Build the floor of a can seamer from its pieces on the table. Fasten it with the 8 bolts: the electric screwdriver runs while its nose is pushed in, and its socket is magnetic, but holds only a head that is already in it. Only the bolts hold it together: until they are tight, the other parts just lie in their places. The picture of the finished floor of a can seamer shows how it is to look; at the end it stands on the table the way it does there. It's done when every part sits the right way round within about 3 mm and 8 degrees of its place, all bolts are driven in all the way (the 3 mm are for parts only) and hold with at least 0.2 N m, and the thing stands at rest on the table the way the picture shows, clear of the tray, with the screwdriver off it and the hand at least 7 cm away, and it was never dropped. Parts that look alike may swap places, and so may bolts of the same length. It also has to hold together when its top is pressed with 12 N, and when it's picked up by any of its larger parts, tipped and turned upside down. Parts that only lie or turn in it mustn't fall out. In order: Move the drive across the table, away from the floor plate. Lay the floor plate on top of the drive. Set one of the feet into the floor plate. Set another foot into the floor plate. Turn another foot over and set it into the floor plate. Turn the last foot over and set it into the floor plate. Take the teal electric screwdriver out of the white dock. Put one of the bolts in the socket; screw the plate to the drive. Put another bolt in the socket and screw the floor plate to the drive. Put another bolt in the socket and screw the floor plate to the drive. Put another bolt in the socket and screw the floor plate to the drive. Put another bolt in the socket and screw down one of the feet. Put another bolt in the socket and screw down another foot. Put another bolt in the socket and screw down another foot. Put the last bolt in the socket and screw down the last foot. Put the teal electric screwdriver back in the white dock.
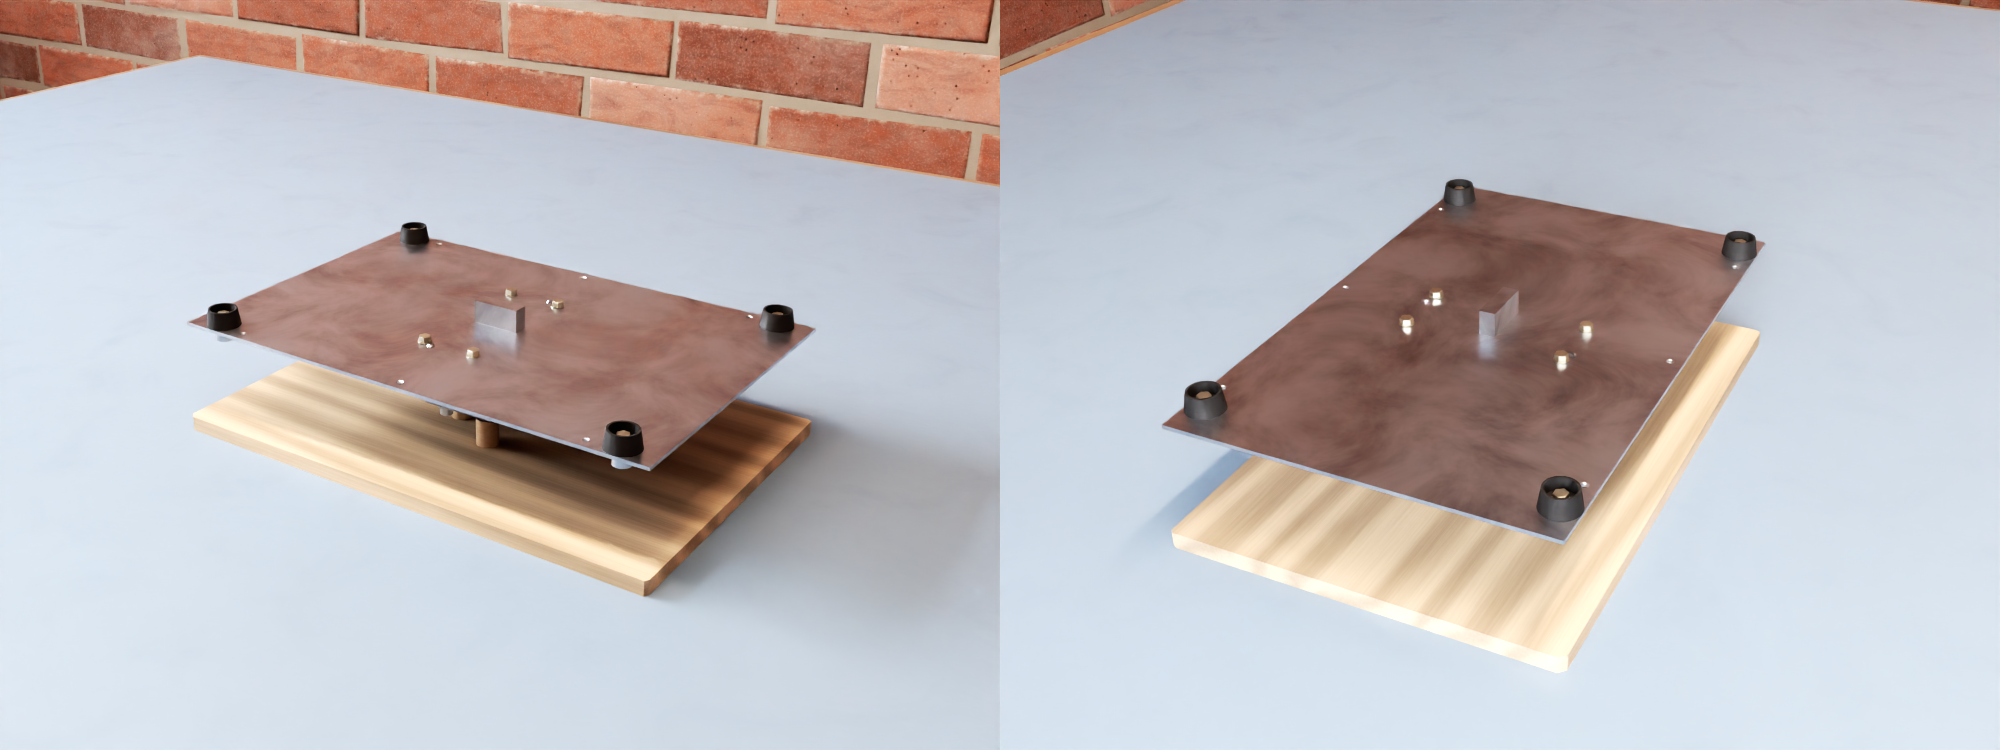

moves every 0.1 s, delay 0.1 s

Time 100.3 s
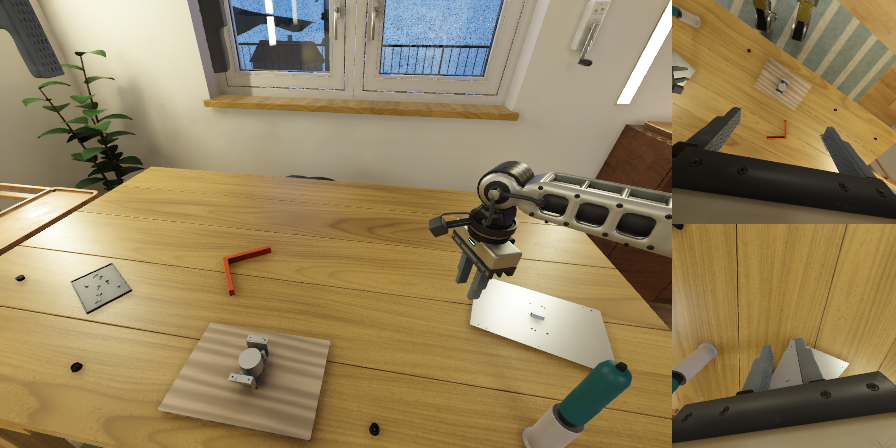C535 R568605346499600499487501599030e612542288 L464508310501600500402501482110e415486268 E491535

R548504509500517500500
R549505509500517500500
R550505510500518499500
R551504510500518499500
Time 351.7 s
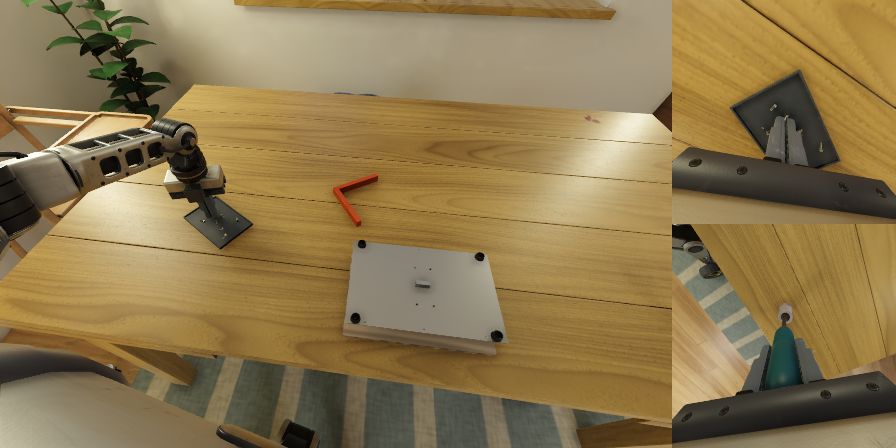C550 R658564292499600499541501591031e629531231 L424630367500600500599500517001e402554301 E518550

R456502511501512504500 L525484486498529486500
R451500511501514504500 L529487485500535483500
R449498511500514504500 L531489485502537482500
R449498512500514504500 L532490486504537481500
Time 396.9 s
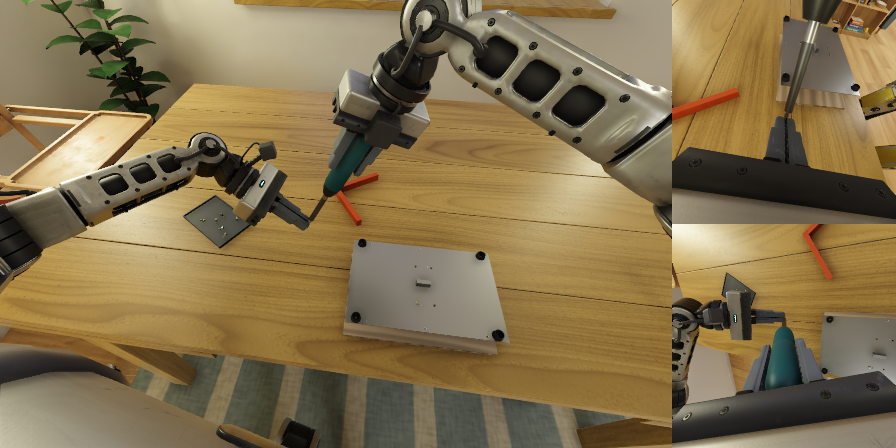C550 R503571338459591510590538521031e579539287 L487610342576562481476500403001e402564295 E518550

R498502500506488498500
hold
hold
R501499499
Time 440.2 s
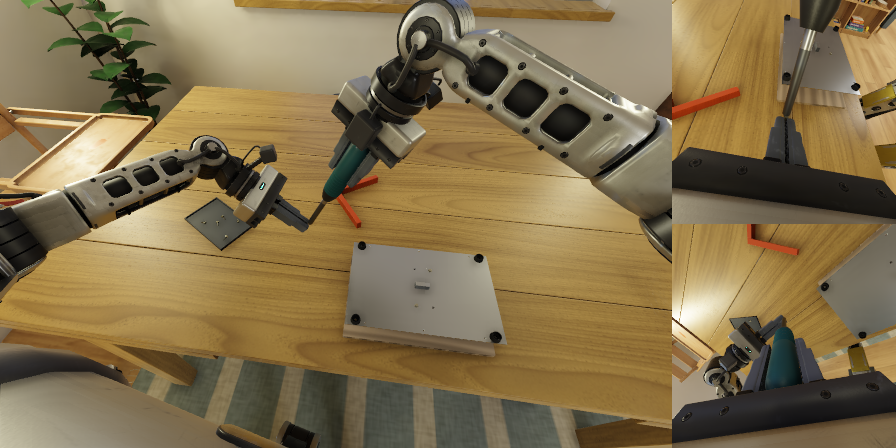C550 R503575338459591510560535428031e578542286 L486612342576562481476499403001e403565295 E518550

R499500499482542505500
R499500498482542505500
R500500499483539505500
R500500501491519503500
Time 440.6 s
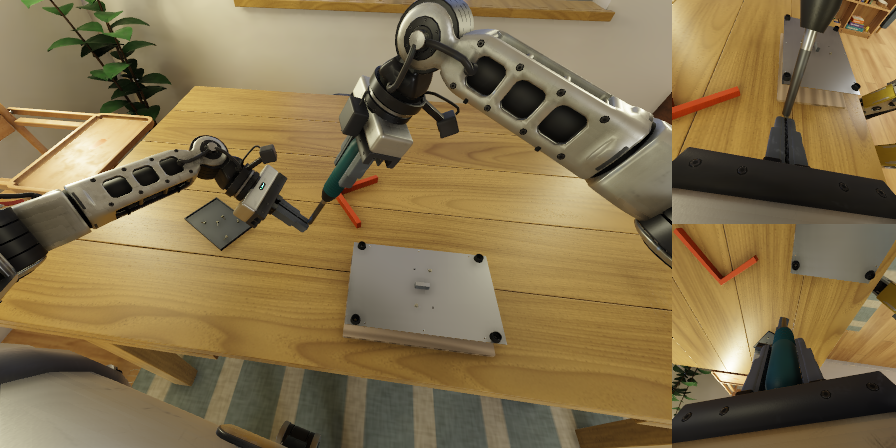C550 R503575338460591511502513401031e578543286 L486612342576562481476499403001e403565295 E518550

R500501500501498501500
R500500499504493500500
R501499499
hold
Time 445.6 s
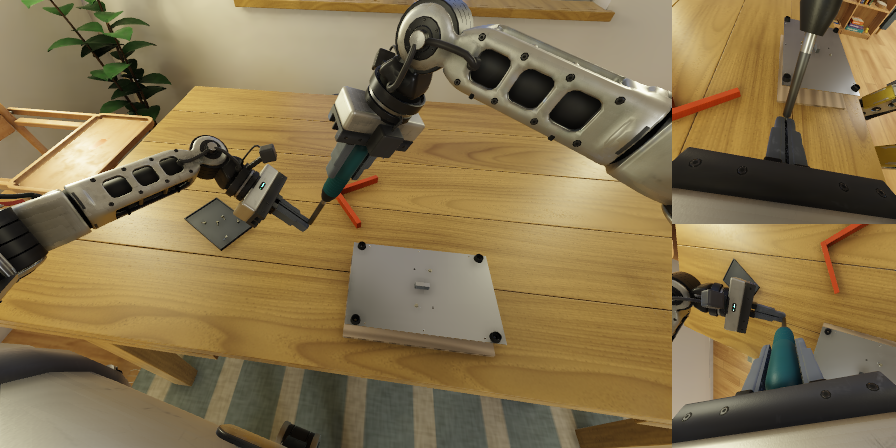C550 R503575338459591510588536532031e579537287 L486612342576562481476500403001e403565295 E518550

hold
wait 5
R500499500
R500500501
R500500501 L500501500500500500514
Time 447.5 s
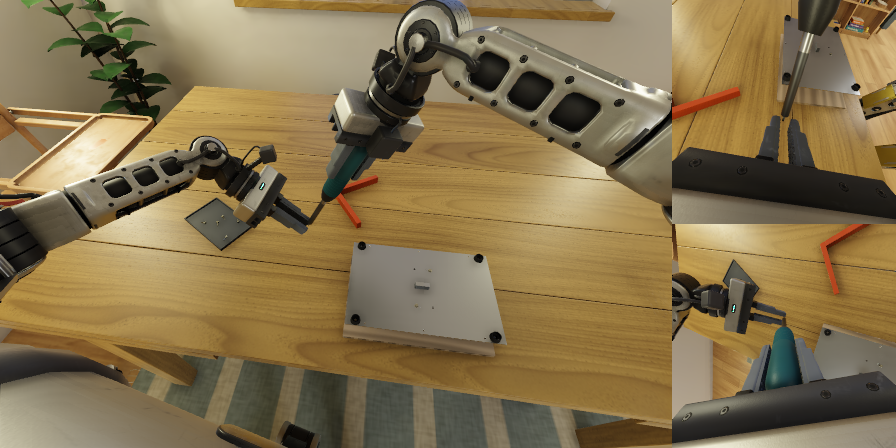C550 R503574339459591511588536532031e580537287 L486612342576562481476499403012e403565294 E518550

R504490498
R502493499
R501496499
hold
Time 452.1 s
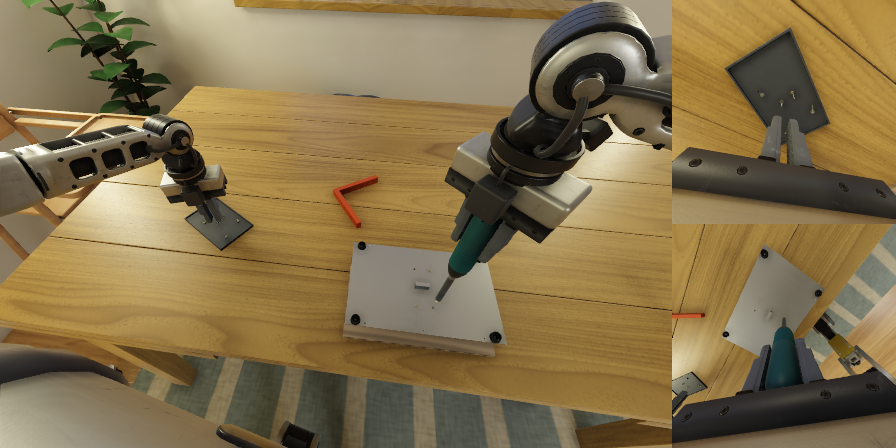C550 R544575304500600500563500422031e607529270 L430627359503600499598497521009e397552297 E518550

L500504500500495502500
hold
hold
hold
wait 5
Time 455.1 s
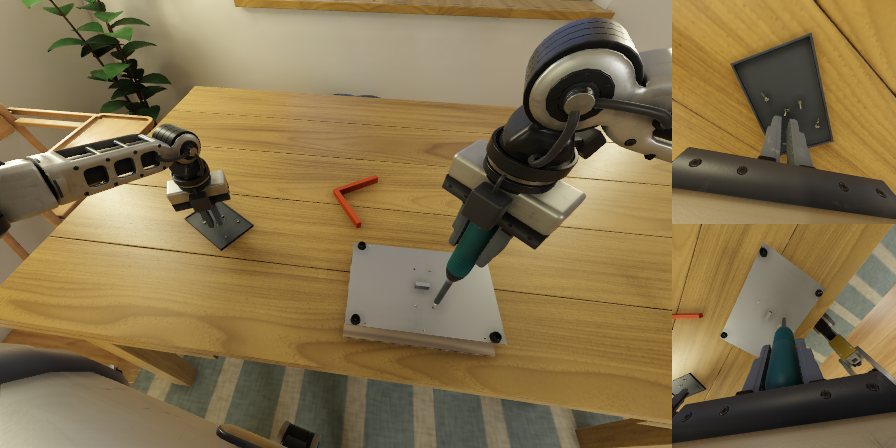C550 R544578304500600500563500422031e607530270 L429632359500600500594500535009e399555297 E518550

R500504500 L499508500
R500502500 L500506500
L500504500
L500501500500500500503
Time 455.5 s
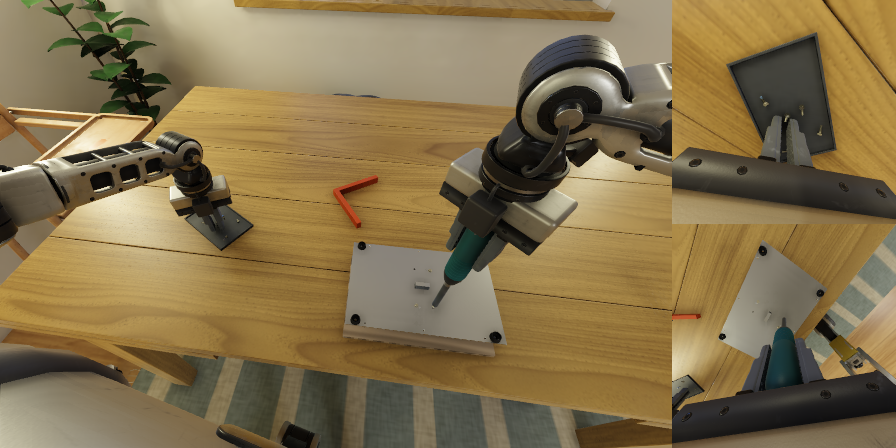C550 R544580304500600500563500422031e607532270 L429635360500600501593500536009e400556298 E518550

L500501500500500500503
L499501500500500500495
hold
L500501500500500500495
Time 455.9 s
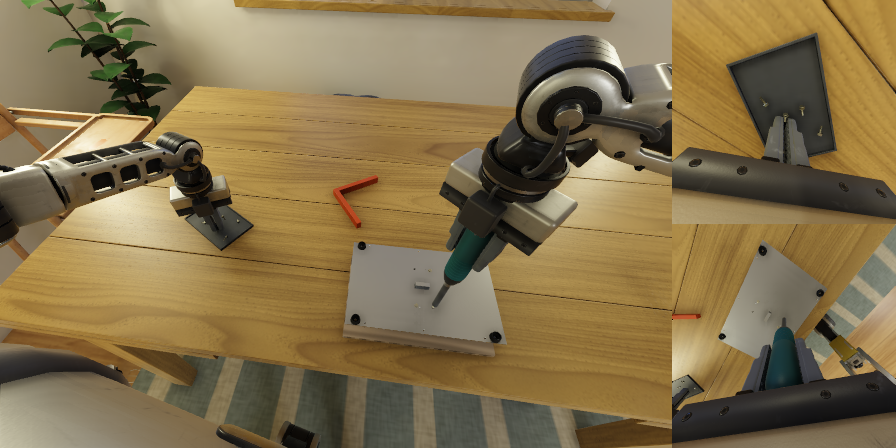C550 R544580304500600500563500422031e607532270 L429635360500600501593499536004e400556298 E518550

hold
hold
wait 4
Re498510502
hold
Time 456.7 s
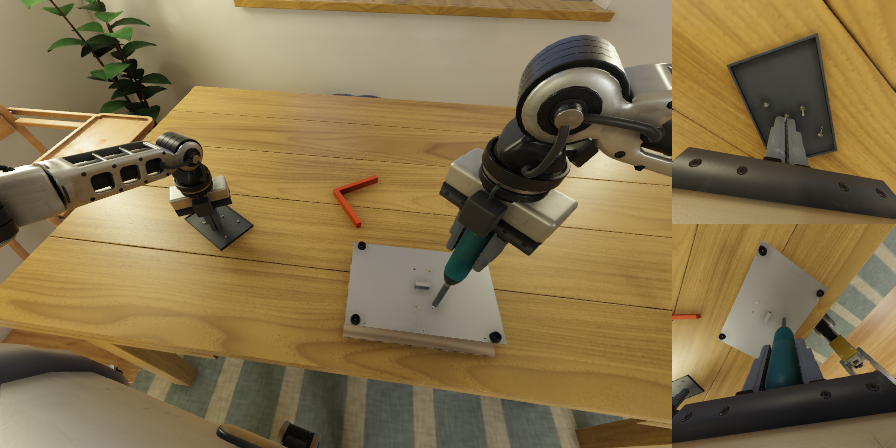C550 R544580304500600500563500422031e607533270 L429635360500600501593500536001e400557298 E518550

hold
L501501500500500500500
hold
hold
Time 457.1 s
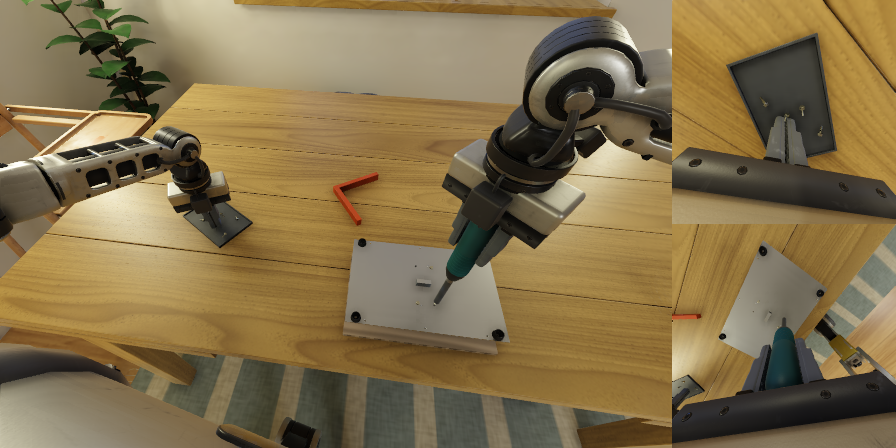C550 R544578304500600500563500422031e607532270 L429632360500600500593500536001e399555298 E518550

R500500500
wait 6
R500500500
R500501500
R500501500
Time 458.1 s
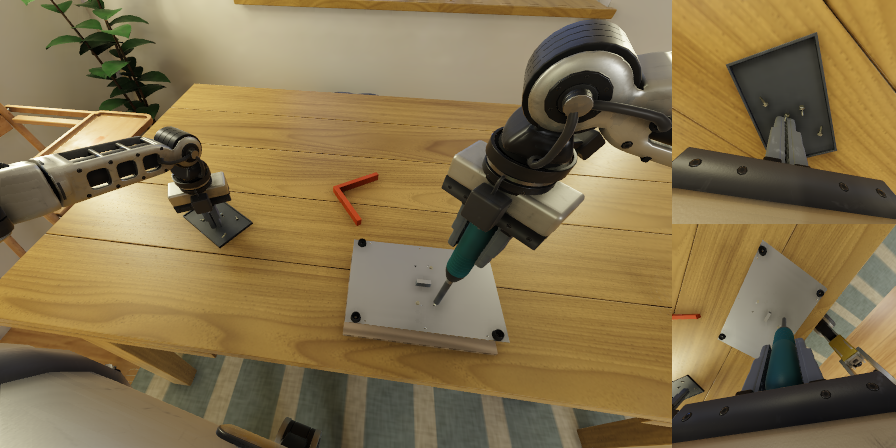C550 R544578304500600500563500422031e607532270 L429632360500600500593500536001e399555298 E518550

R500501500
R500501500
R500501500
hold
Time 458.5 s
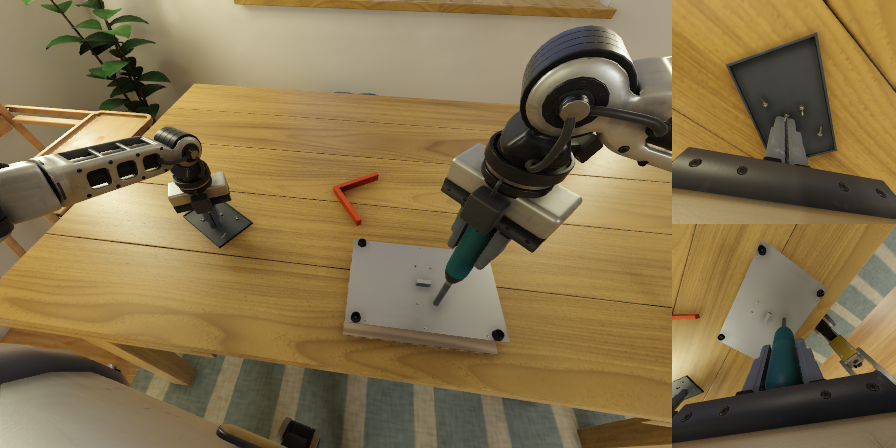C550 R544579304500600500563500422031e607533270 L429632360500600500593500536001e399555298 E518550

hold
hold
hold
Re498504502
hold
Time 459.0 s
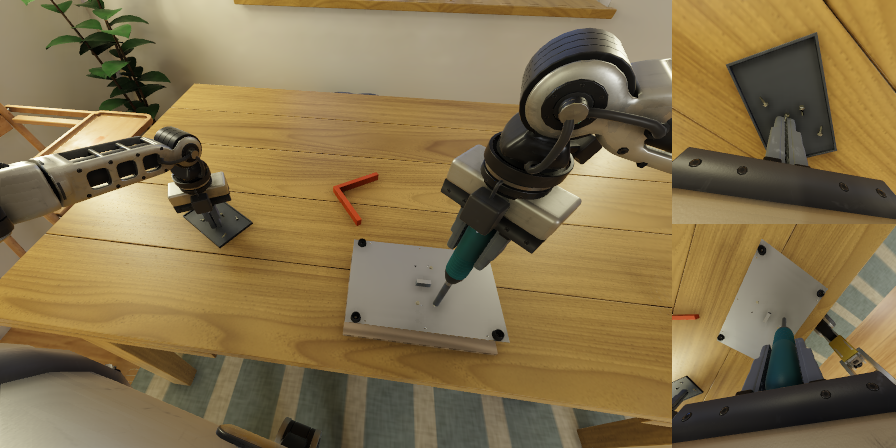C550 R544579304500600500563500422031e607533270 L429632360500600500593500536001e399555298 E518550

hold
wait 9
R500499499
R501499499
R501500499
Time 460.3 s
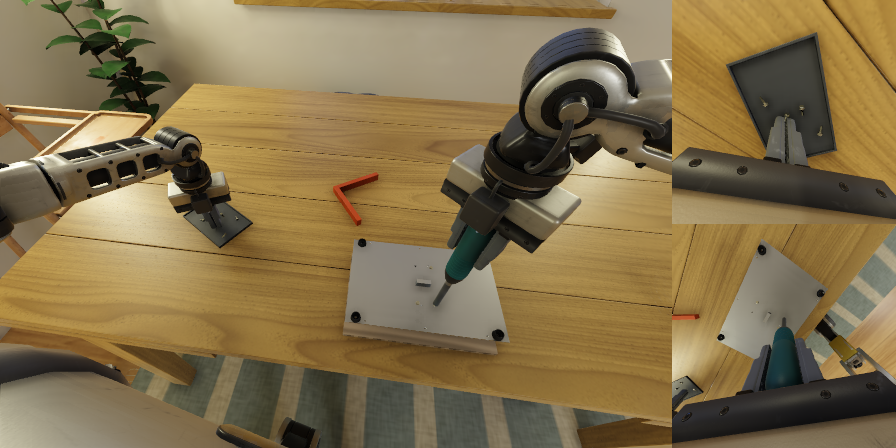C550 R544579304500600500563500422031e608533270 L429632360500600500593500536001e399555298 E518550

hold
hold
R500500500
R500501500
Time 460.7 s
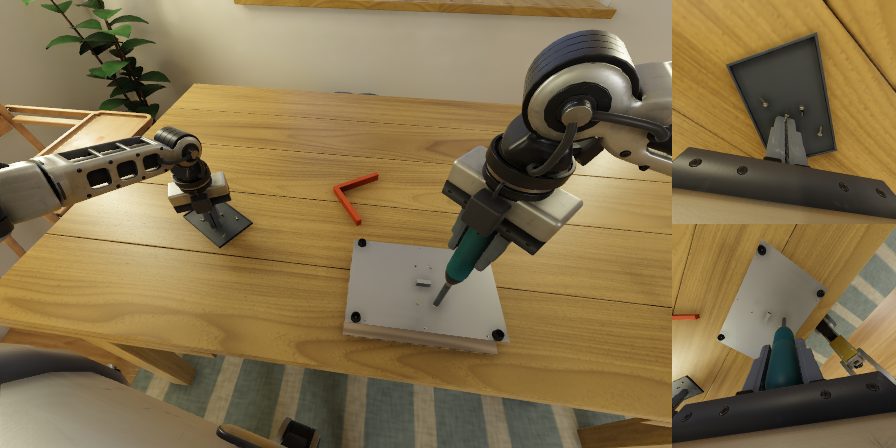C550 R544579304500600501563501422031e608533270 L429632360500600500593500536001e399555298 E518550

R500501500
hold
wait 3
Re497508502
hold
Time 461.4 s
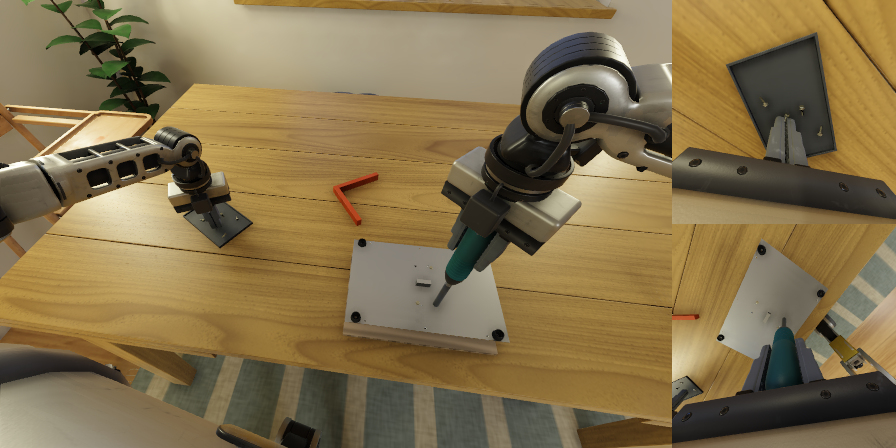C550 R544580304500600501563501422031e608534270 L429632360500600500593500536001e399555298 E518550

hold
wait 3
R499500501
R498500502
R498500503
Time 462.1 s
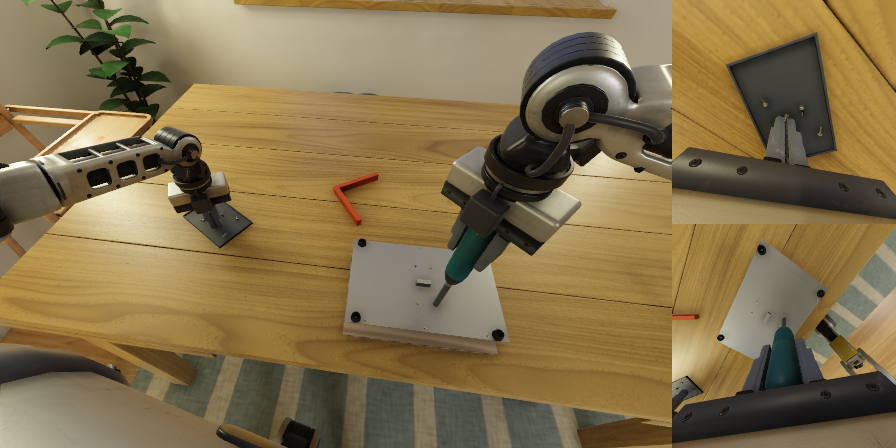C550 R544580304500600500563500422031e607535271 L429632360500600500593500536001e399555298 E518550

R498500503500500500500
R499500501
R500500499
hold
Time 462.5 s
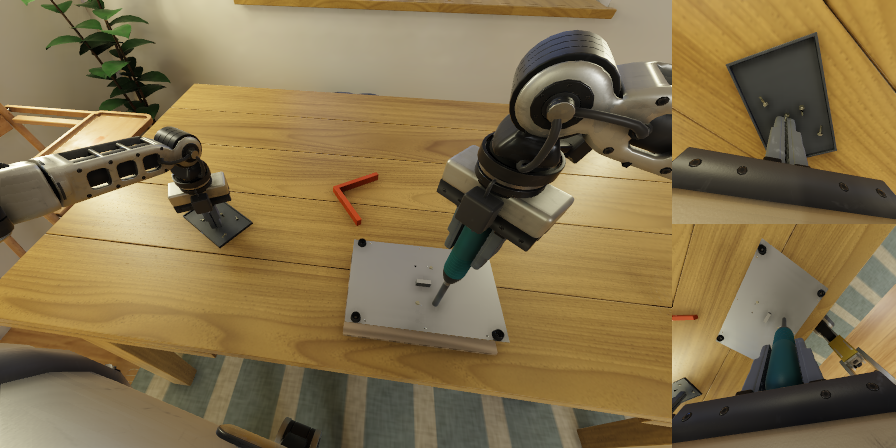C550 R544580305501600499563499422031e606535271 L429632360500600500593500536001e399555298 E518550

hold
hold
hold
Re499508500
hold
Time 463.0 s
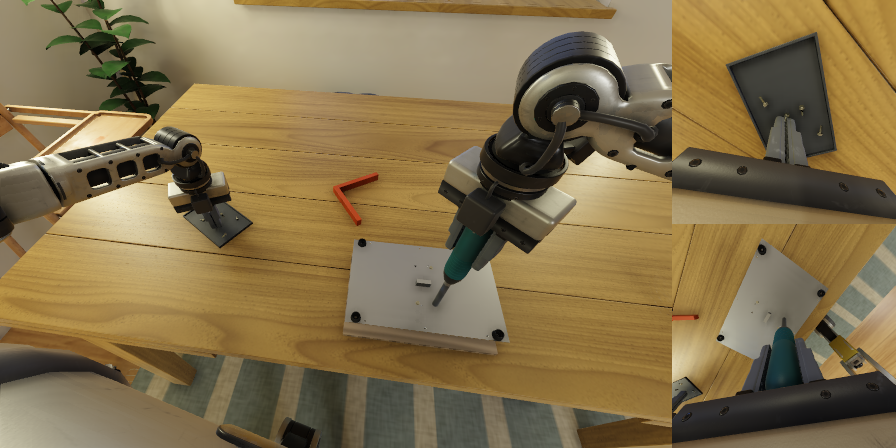C550 R544580304501600500563500422031e606536271 L429632360500600500593500536001e399555298 E518550

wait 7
R500501500
R500502500
R500503500
hold
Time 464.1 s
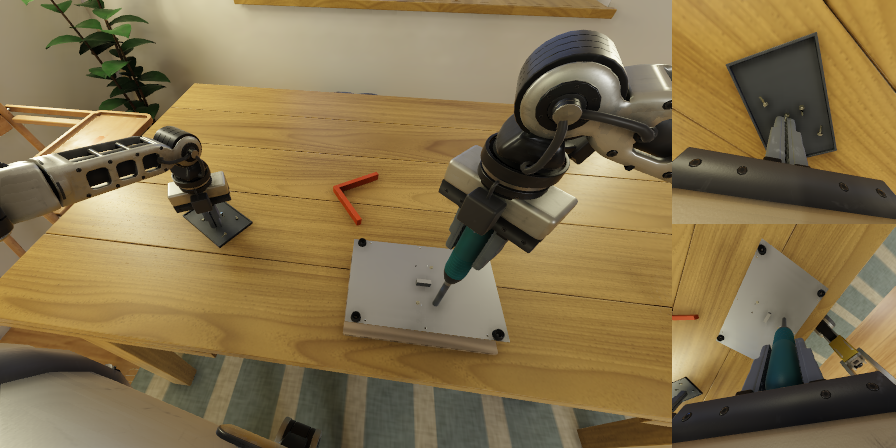C550 R544580304500600500563500422031e606536271 L429632360500600500593500536001e399555298 E518550

R500503500
hold
R500503500
hold
hold
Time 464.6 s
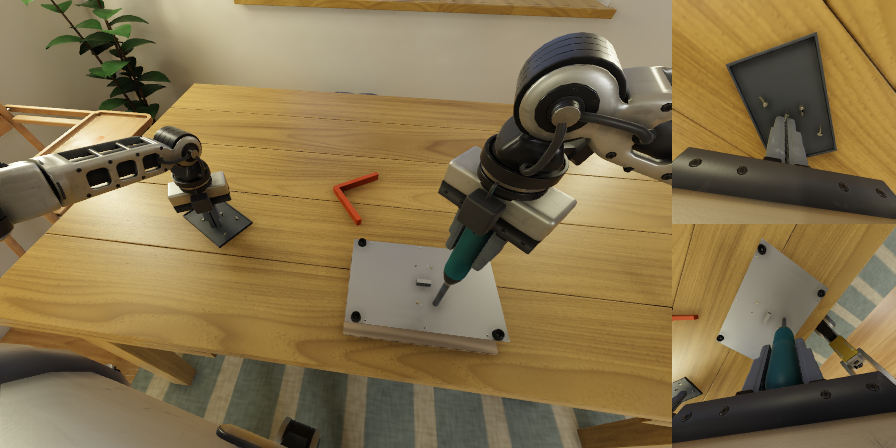C550 R544580304500600500563500422031e606537271 L429632360500600501593500536001e399555298 E518550

R500503500
hold
hold
R500504500
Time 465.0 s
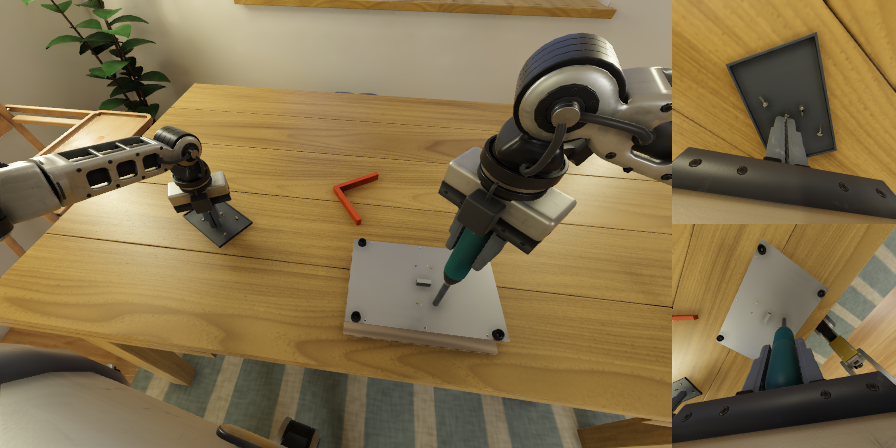C550 R544580304500600500563500422031e606537271 L429632360500600501593500536001e399555298 E518550

hold
hold
hold
hold
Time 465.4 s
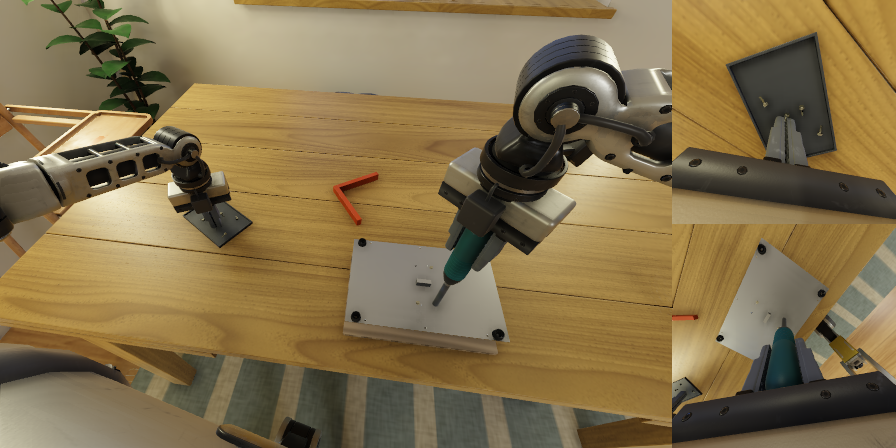C550 R544580304500600500563500422031e607537271 L429632360500600501593500536001e399555298 E518550

hold
R500504500
hold
hold
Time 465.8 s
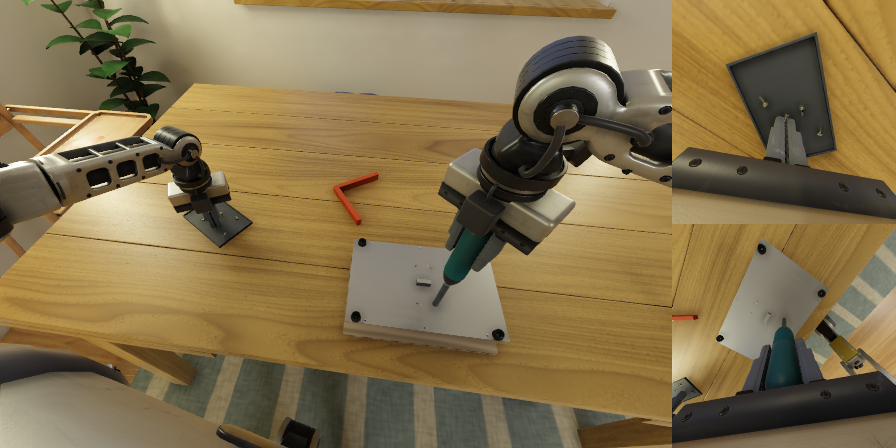C550 R544580304500600500563500422031e607537271 L429632360500600501593500536001e399555298 E518550

hold
R500504500
hold
hold
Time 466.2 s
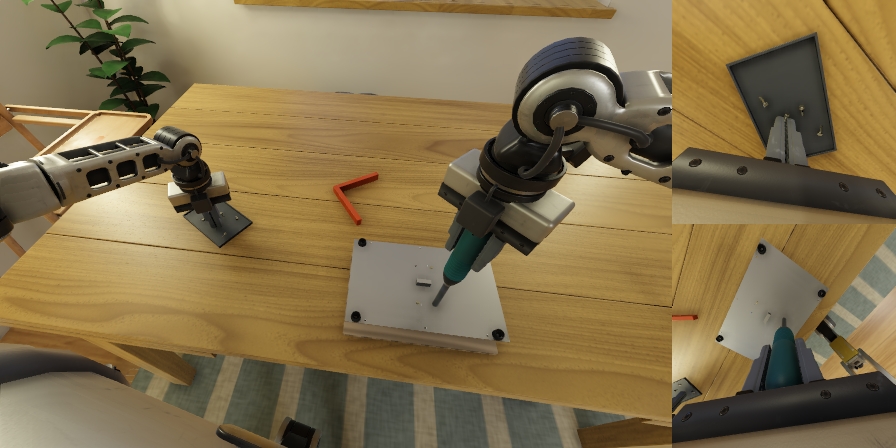C550 R544581304500600500563500422031e606537271 L429632360500600501593500536001e399555298 E518550

hold
R500504500
hold
hold
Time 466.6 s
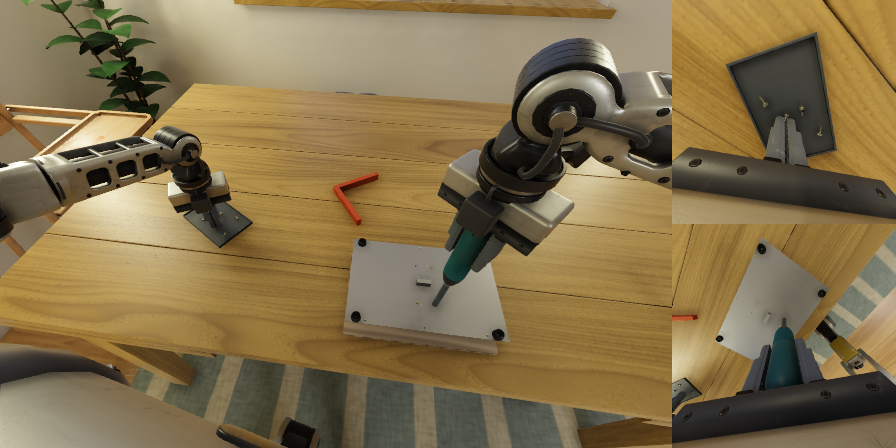C550 R544581304500600500563500422031e606537271 L429632360500600501593500536001e399555298 E518550

hold
R500504500
hold
hold
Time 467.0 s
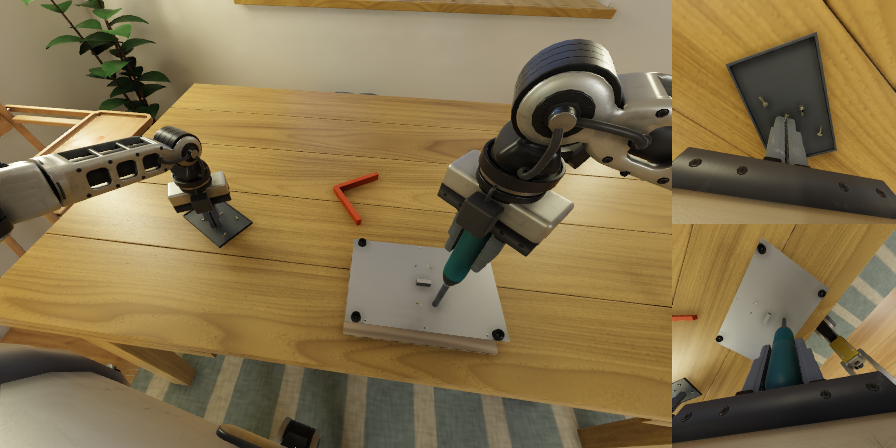C550 R544581304500600500563500422031e606537271 L429632360500600501593500536001e399555298 E518550

R500504500
hold
hold
hold
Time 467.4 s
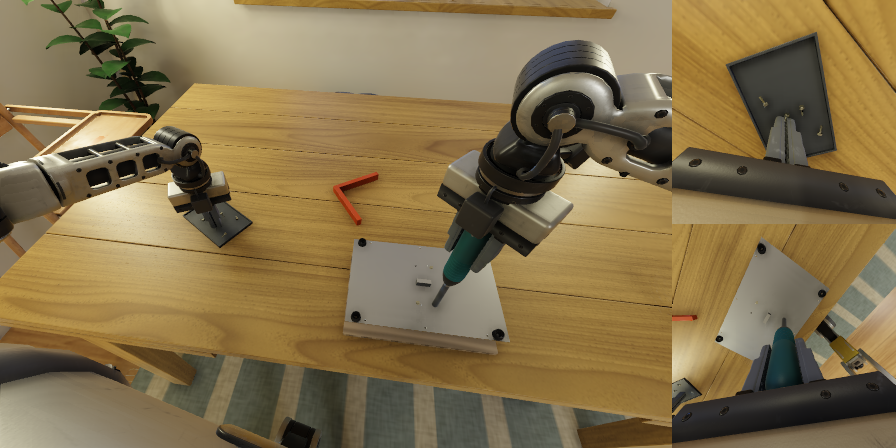C550 R544581304501600500563500422031e606537271 L429632360500600501593500536001e399555298 E518550

hold
hold
hold
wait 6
Re496521499
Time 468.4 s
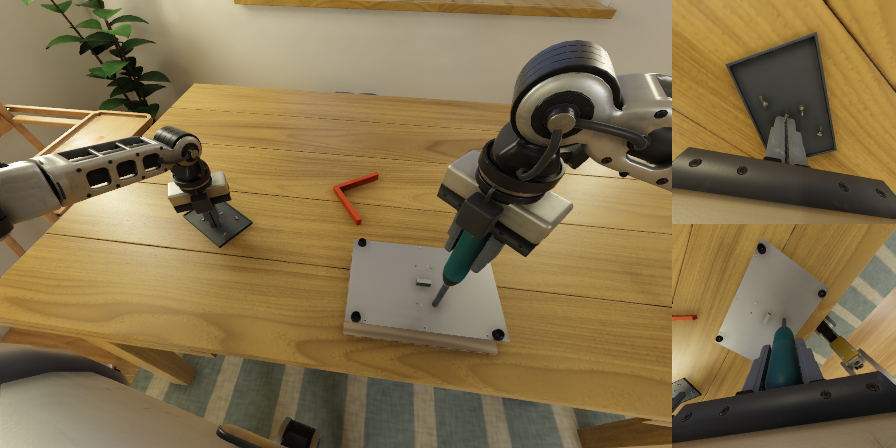C550 R544581304500600500563500422031e606537271 L429632360500600501593500536001e399555298 E518550

hold
hold
hold
hold
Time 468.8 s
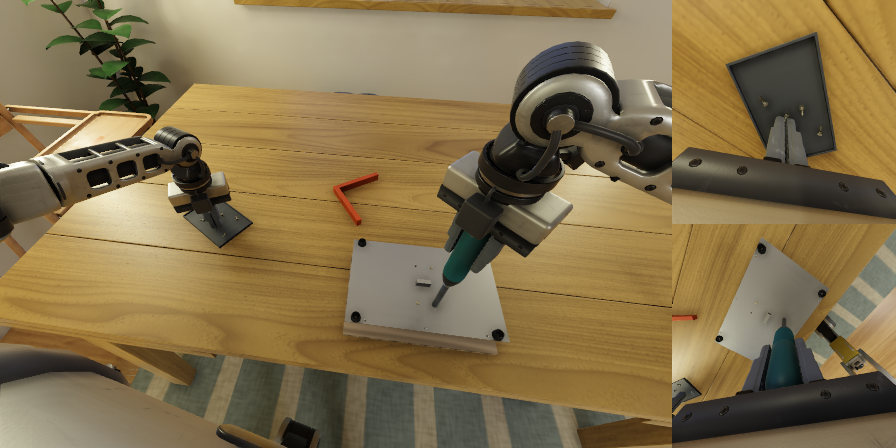C550 R544581304500600500563500422031e605542271 L429632360500600500593500536001e399555298 E518550

hold
hold
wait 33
R500502500 L500497500
R499498500e500495501 L501489499
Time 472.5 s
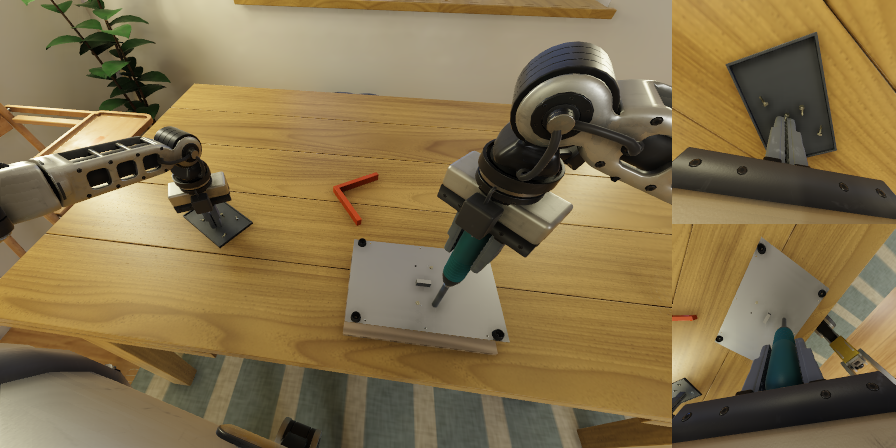C550 R544581304500600500563500422031e606542271 L429632360500600500593500536001e399555298 E518550

R499494500e501490501 L505481499500505498500
R500492500e502488500 L511480497499516494500
R500486499501499501500e504484499 L518483495498526489500
R501481499501497503500e506480498 L522487492499532486500
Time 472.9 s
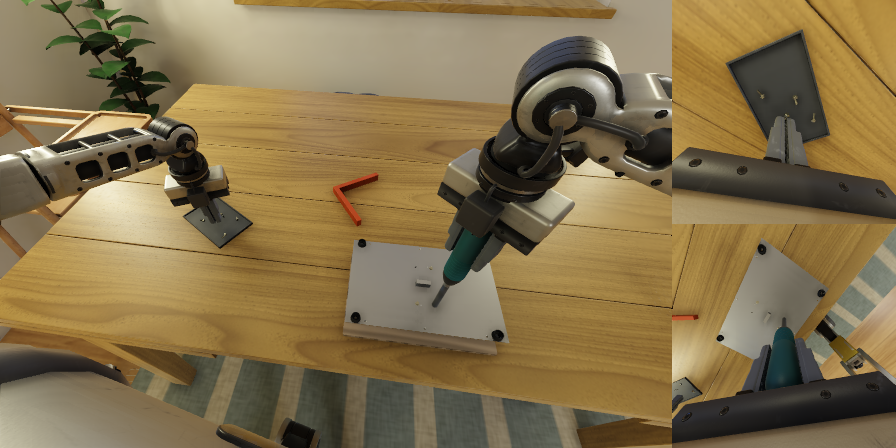C550 R544579304500600500563500422031e606538271 L432626359506600499598494520001e397553297 E518550

R497479503501494505500e504481499 L525489491501535484500e496501497
R488479511502491507500 L526489491503536484500
R477482519503489508500 L526489492506535483500
R471491524503489508500 L526492491507535482500
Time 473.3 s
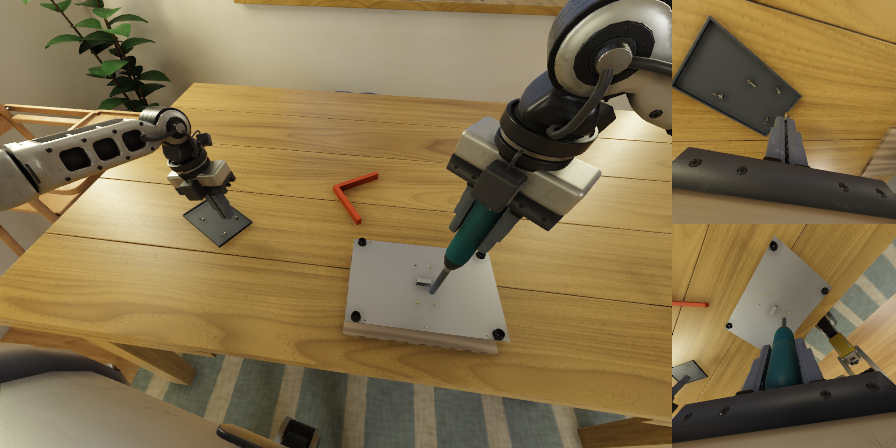C550 R541571306493600502569506428031e607532271 L442620356524597494594475475001e396552296 E518550

R469494527504490508500 L525490492509534482500
R468496526505490507500 L525489490511534481500
R467497526505490507500 L526489489513533480500
R467498525505490508500 L525491490515531480500
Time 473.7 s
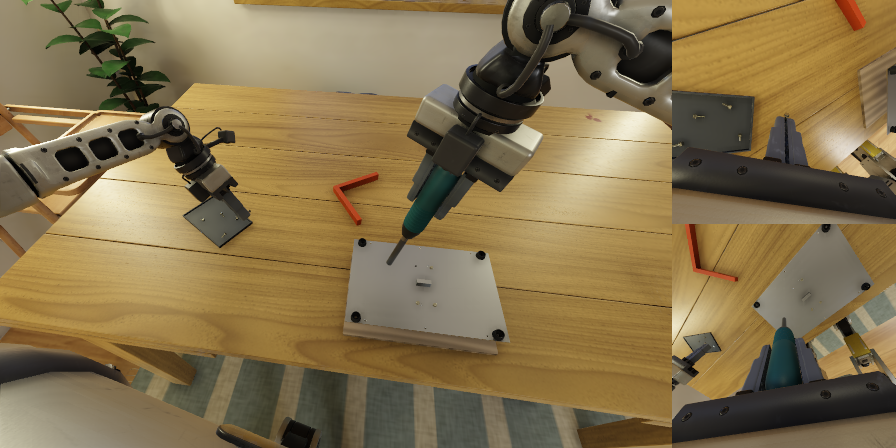C550 R526568318480598505579519442031e595533280 L455615351548587488553461425001e396554294 E518550

R467497525505491508500 L525492491517530480500
R468496526505491508500 L525490491518529480500
R468496524506491507500 L524489491520528479500
R473499521506491507500 L524491491521526478500
